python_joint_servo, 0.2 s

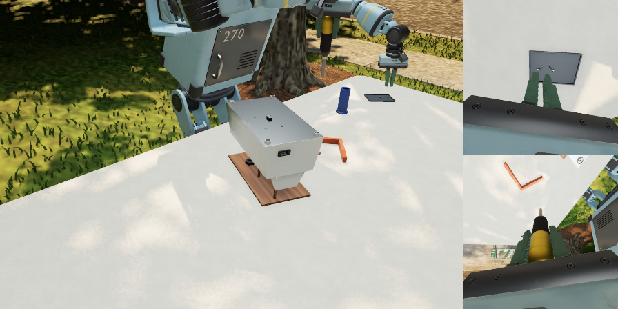R joints 117 27 -75 84 120 -92 125, 478 -51 397, -25 43 -87, -88 -48 1, 31. L joints 51 85 -52 84 86 -65 -54, 383 626 73, 5 3 -100, -79 -61 -5, 9. Torso joints 456. Base. Camera 1072 -947 620, -63 59 -51, 67 74 1
right.servo_j([2.045, 0.465, -1.310, 1.470, 2.097, -1.613, 2.181])
right.gripper.move(0.031)
left.servo_j([0.883, 1.478, -0.910, 1.465, 1.494, -1.134, -0.936])
left.gripper.move(0.009)
torso.move(0.456)
base.move(0.000, 0.000, 0.000)

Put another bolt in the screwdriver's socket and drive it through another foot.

right.servo_j([2.045, 0.466, -1.308, 1.469, 2.099, -1.613, 2.181])
right.gripper.move(0.000)
left.servo_j([0.887, 1.455, -0.893, 1.419, 1.523, -1.181, -1.437])
left.gripper.move(0.010)
